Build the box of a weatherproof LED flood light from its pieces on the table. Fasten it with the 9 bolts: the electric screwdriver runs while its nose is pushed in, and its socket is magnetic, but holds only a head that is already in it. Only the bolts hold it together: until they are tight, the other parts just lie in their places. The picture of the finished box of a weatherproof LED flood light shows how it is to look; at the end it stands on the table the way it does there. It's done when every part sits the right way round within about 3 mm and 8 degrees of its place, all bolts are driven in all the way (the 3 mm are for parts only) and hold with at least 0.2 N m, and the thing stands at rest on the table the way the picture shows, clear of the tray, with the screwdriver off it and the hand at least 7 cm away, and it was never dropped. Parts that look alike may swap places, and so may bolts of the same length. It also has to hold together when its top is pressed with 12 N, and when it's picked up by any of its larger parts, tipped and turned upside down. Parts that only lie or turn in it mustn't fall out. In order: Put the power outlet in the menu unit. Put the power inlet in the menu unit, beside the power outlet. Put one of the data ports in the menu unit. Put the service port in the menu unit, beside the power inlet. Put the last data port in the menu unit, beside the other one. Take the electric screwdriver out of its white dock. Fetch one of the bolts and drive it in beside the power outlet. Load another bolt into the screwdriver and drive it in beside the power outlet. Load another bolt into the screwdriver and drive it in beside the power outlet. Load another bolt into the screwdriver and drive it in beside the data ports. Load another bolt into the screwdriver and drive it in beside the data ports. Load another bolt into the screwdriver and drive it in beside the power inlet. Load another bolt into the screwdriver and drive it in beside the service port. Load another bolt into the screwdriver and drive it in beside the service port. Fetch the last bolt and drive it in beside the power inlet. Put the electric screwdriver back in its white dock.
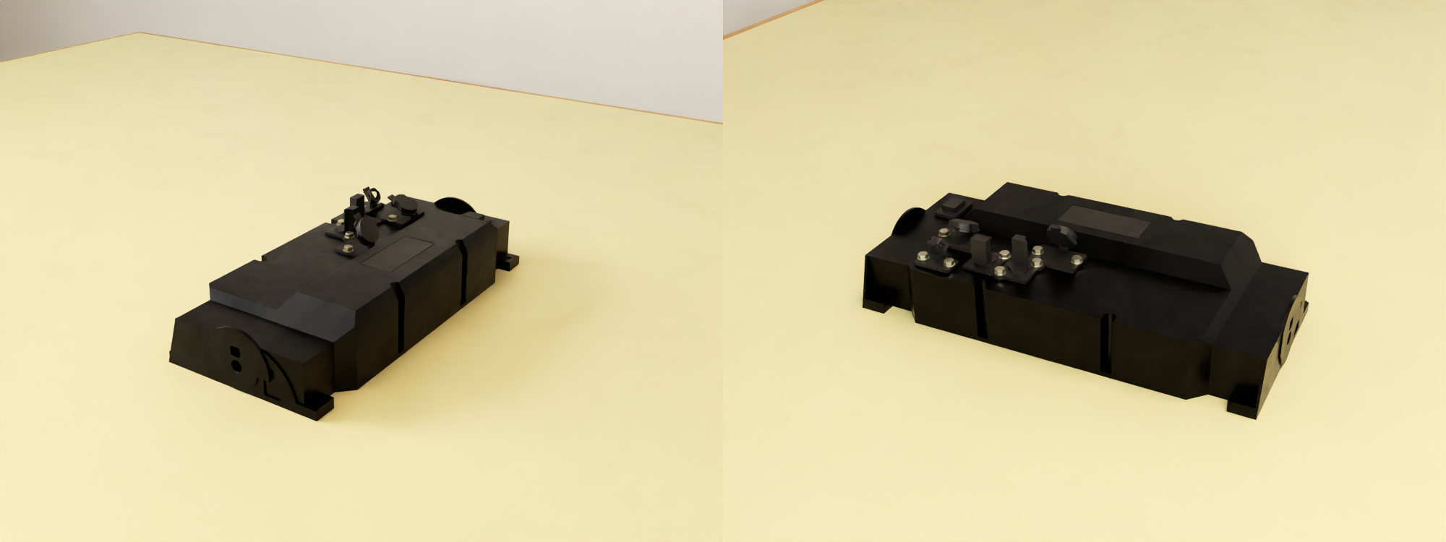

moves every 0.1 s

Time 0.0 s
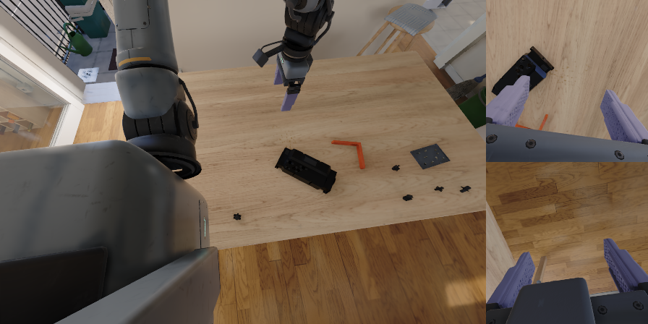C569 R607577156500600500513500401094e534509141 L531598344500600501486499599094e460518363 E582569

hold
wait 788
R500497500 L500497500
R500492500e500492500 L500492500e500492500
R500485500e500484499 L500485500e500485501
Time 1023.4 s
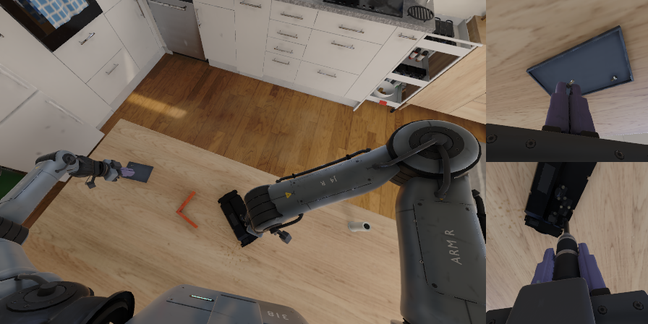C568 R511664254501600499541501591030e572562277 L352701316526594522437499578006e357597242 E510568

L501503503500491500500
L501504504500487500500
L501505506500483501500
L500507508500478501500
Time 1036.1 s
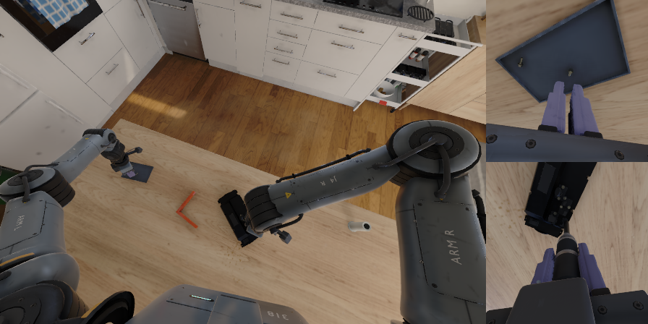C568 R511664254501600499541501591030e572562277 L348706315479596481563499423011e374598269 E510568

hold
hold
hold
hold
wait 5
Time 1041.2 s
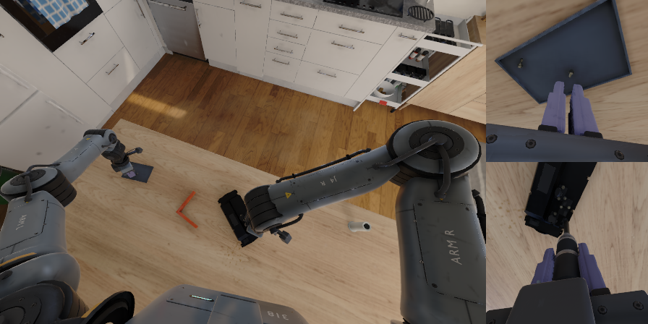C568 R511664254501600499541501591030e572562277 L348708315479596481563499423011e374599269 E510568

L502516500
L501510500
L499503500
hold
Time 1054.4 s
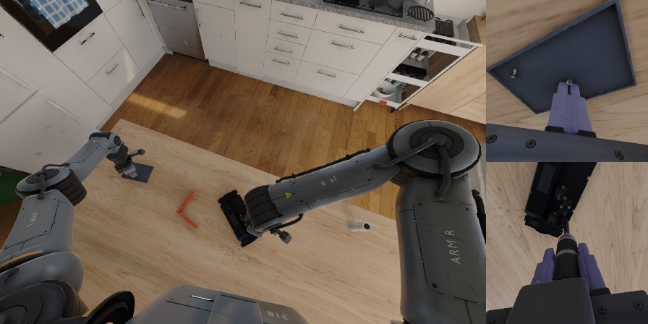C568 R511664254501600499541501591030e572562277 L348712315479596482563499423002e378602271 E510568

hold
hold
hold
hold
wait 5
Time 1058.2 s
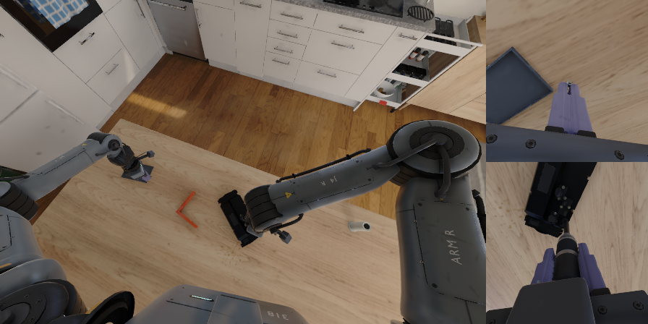C568 R511664254501600499541501591030e572562277 L378699306500599485552487416002e362591258 E510568

L549496486502505488500
L549497486502505489500
L548497486502505489500
L548496487503505489500
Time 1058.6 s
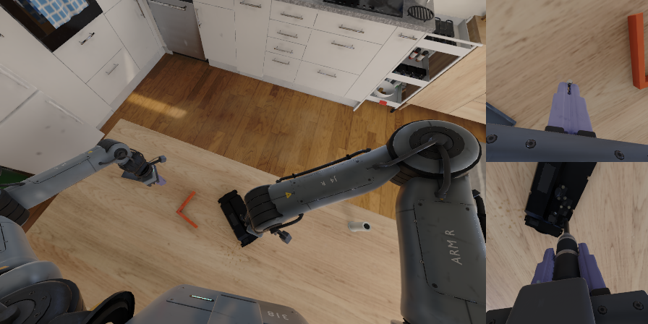C568 R511664254501600499541501591030e572562277 L400698300515598488543482411002e360590254 E510568

L547497486503505489500
L547497485503505488500
L548497486503505488500
L548498487504504489500e501503500
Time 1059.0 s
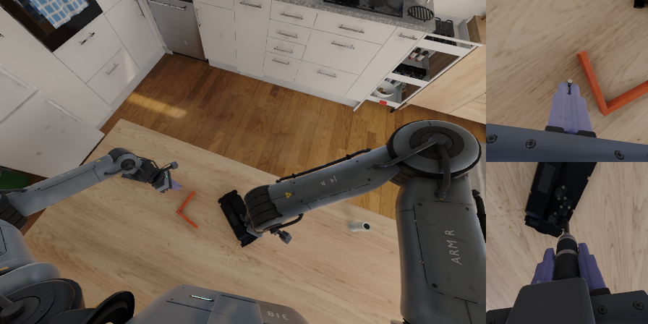C568 R511664254501600499541501591030e572562277 L420696294531595491533480408002e359591252 E510568

L549499488504504489500
L548499487504505489500
L547498487505505489500
L546498487505504490500
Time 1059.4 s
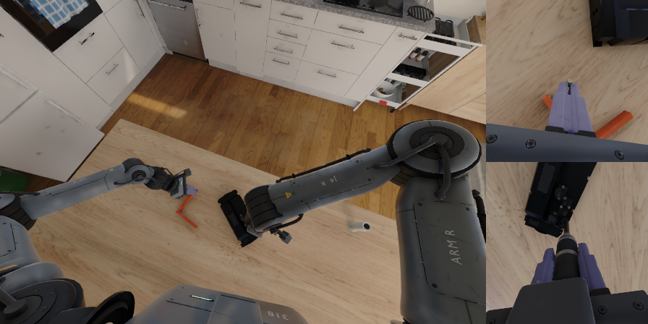C568 R511664254501600499541501591030e572562277 L441696289545589495523483404002e360594252 E510568

L546498487505504490500
L547499488505504489500
L548499488505504489500
L548499487506504490500
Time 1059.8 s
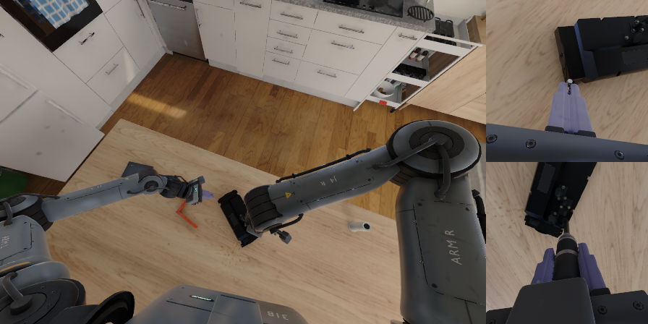C568 R511664254501600499541501591030e572562277 L462695283558581498515487402002e364601253 E510568

L548500486506504490500
L548501487506503490500
L547503488506503490500
L547503488506503490500
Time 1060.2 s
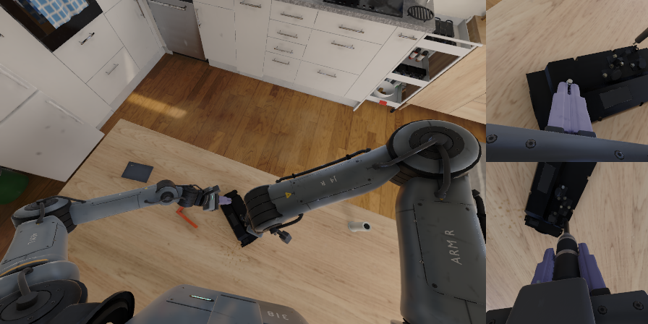C568 R511664254501600499541501591030e572562277 L483697277570571501508494400002e371611253 E510568

L542505489505503492500
L535509491504502494500
L526511495503501496500
L516511498502500498500
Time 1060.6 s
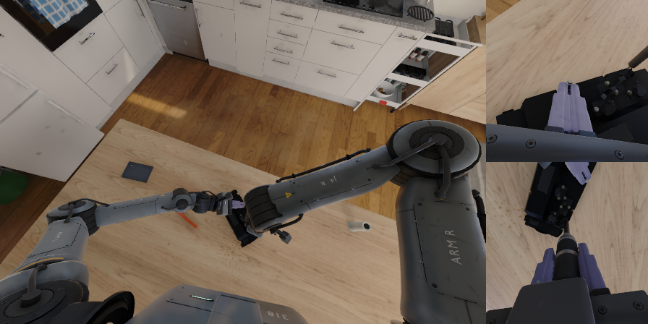C568 R511664254501600499541501591030e572562277 L497701274576565503505499400002e379621253 E510568

L508509500
L502505500
L500503500
hold
hold
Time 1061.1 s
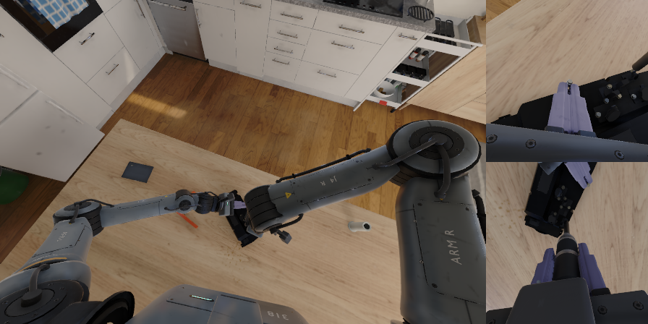C568 R511664254501600499541501591030e572562277 L499702274576565504505500400002e381623253 E510568

hold
hold
hold
hold
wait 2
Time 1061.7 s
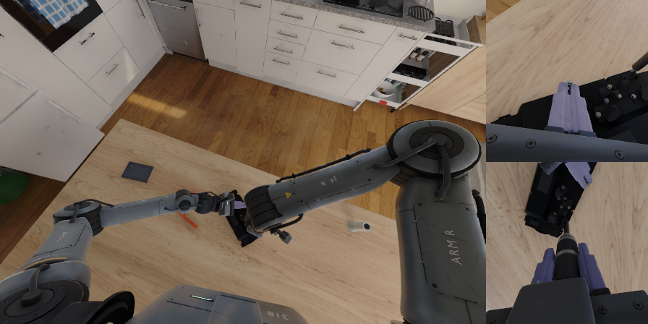C568 R511664254501600499541501591030e572562277 L499702274576565504505500400002e381623253 E510568

hold
hold
hold
hold
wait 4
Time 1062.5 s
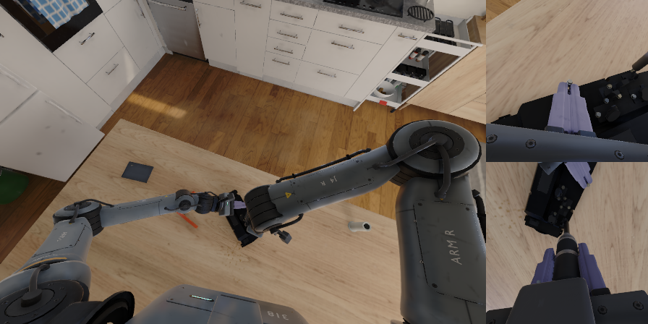C568 R511664254501600499541501591030e572562277 L499702274576565504505500400002e381623253 E510568

hold
hold
hold
hold
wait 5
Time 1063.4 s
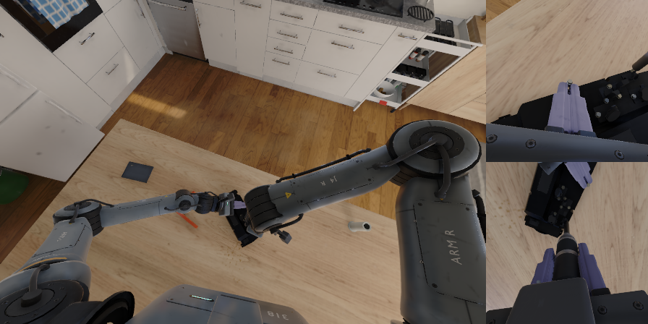C568 R511664254501600499541501591030e572562277 L499702274576565504505500400002e381623253 E510568

hold
hold
hold
hold
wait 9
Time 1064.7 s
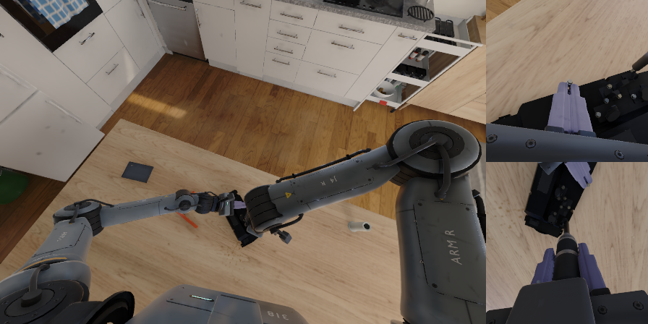C568 R511664254501600499541501591030e572562277 L499702274576565504505500400002e381623253 E510568

hold
hold
hold
hold
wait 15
